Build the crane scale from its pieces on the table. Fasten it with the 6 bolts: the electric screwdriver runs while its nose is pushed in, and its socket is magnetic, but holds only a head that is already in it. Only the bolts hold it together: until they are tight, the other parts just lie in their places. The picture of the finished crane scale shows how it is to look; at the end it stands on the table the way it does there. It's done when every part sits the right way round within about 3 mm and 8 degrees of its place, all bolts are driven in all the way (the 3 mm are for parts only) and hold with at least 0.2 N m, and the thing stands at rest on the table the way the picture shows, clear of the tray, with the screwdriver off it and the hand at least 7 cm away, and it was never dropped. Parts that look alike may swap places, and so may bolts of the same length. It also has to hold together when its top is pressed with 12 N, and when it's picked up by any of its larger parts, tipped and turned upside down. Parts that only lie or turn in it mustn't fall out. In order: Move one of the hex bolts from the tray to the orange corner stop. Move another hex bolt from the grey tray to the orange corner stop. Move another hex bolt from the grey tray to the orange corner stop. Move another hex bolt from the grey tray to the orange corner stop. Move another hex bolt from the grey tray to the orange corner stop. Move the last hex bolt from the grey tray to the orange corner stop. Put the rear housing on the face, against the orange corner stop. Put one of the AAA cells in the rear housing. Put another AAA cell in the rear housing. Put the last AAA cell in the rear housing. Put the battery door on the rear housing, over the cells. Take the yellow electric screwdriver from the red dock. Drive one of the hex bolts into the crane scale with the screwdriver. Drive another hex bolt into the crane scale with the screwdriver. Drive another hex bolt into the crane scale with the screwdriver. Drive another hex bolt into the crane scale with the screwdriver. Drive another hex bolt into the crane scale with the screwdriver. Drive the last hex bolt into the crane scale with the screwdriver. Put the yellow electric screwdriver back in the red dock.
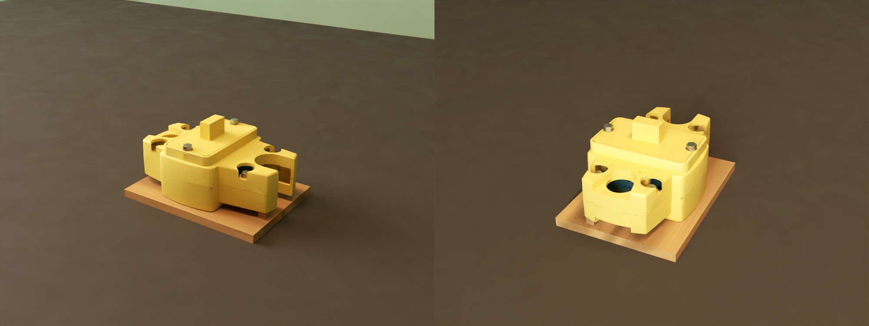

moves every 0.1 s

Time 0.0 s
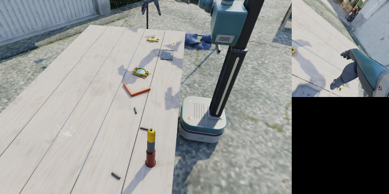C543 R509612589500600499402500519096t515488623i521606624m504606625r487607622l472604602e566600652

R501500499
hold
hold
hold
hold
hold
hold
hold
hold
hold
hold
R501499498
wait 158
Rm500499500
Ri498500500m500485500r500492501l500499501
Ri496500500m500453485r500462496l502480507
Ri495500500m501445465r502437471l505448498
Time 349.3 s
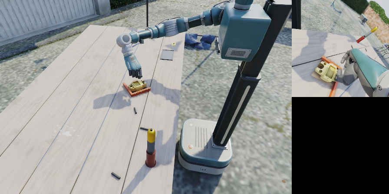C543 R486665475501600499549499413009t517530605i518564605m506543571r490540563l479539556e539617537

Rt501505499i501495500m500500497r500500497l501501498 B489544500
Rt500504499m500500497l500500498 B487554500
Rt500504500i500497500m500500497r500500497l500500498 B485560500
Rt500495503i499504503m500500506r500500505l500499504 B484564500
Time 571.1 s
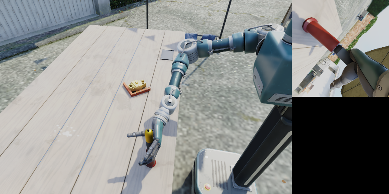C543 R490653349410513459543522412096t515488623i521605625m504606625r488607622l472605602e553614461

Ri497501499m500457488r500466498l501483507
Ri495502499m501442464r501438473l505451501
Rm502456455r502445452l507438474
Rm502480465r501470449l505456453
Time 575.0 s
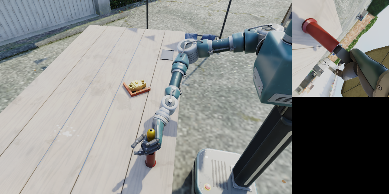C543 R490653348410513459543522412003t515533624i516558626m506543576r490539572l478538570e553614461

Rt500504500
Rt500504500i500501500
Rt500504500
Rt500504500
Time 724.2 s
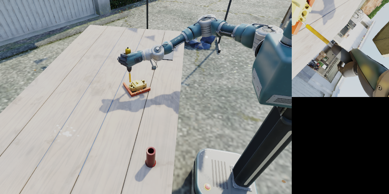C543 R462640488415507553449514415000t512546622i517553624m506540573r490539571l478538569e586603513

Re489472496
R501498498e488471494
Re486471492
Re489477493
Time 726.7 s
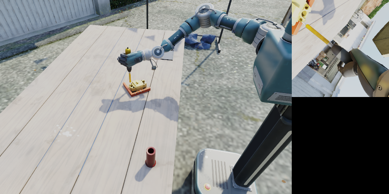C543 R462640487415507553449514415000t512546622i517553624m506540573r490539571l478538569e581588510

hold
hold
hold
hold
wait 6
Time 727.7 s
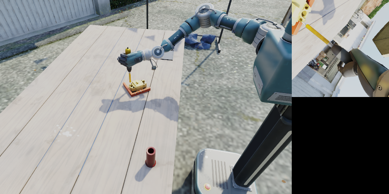C543 R462639487415507553449514415000t512546622i517553624m506540573r490539571l478538569e581588510

R503499499
R504500499
R506501500
R505501500
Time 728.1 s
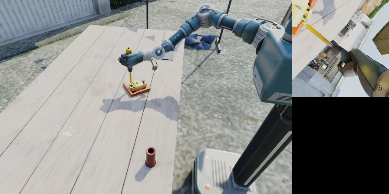C543 R463640488415507553449514415000t512546622i517553624m506540573r490539571l478538569e581589511

R503501499
R500501499
R500501499
R501501499
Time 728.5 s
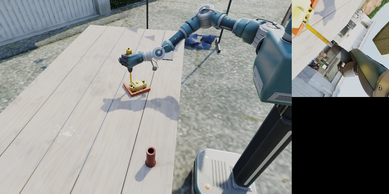C543 R463641488415507553449514415000t512546622i517553624m506540573r490539571l478538569e581589511

R502501499
R502501499
R501501498
hold
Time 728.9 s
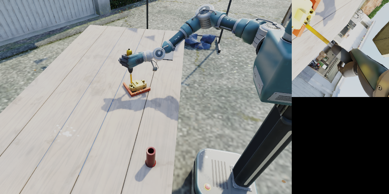C543 R463642488415507553449514415000t512546622i517553624m506540573r490539571l478538569e581590511

R501500498
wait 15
R501498498
R500497498
R499496499
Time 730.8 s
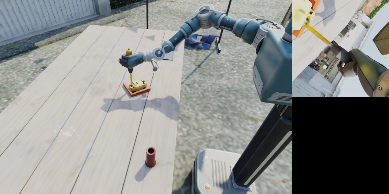C543 R463642488415508553449514415000t512546622i517553624m506540573r490539571l478538569e581590511

hold
R499497499
R500499499
hold
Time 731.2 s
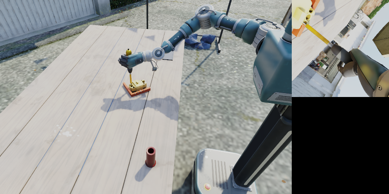C543 R463642488415507553449514415000t512546622i517553624m506540573r490539571l478538569e581590510

R501500499
R501501499
R501502499
hold
R501502498
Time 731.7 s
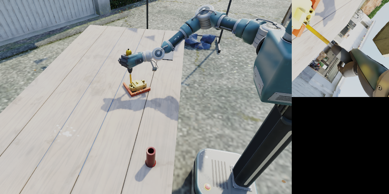C543 R463642488415508553449514415000t512546622i517553624m506540573r490539571l478538569e581590510

hold
hold
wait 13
R502498499
R502496499
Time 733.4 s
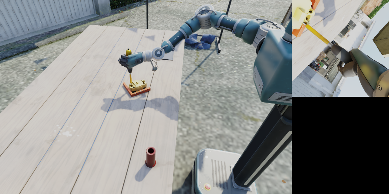C543 R463642488415508553449514415000t512546622i517553624m506540573r490539571l478538569e581590510

R502496499
R502495499
hold
R502499499
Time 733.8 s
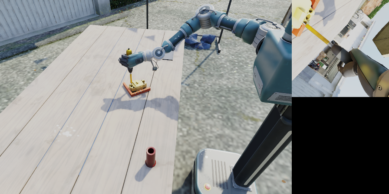C543 R463641488415507553449514415000t512546622i517553624m506540573r490539571l478538569e582590511

R501500499
R501501499
R501501499
hold
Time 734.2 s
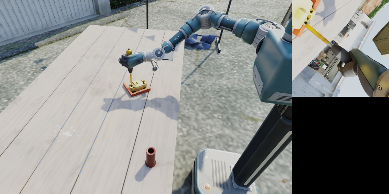C543 R463642488415507553449514415000t512546622i517553624m506540573r490539571l478538569e582590511

R502502498
hold
hold
R501501498
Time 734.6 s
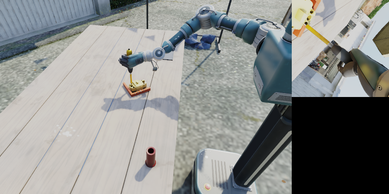C543 R463642488415507553449514415000t512546622i517553624m506540573r490539571l478538569e582590511

hold
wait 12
R502498499
R502496499
R501496498
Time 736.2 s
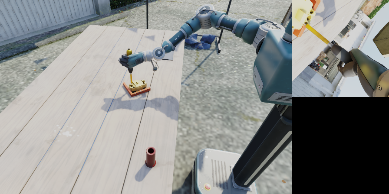C543 R463642488415508553449514415000t512546622i517553624m506540573r490539571l478538569e582590511

hold
R500498497
R500499498
R500500498
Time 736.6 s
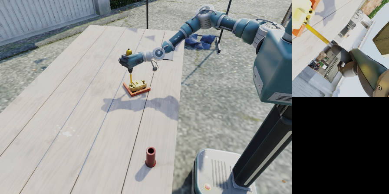C543 R463642488415507553449514415000t512546622i517553624m506540573r490539571l478538569e582590511

R501500499
R501501498
R501501499
hold
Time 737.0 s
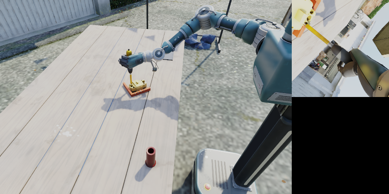C543 R463642488415507553449514415000t512546622i517553624m506540573r490539571l478538569e581591511

hold
hold
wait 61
R501500498
R501501498
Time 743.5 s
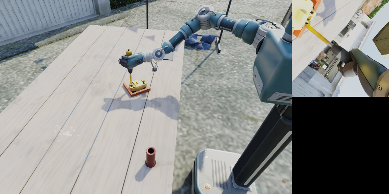C543 R463643488415507553449514415000t512546622i517553624m506540573r490539571l478538569e581591510

R501503498e497500498
R501503499
R501504499
R501505499
